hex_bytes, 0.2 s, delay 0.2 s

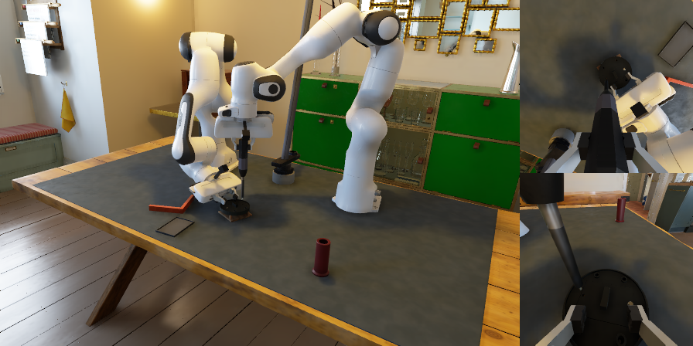R -98 578 1260, 69 34 -64, -68 0 -73, 44. L -49 376 1261, -1 100 0, -99 -1 -12, 32. Camera 633, 1 35 94, 100 -3 0

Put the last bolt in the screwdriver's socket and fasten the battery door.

7E77F88027FF8008007327FF804800800800801FFF
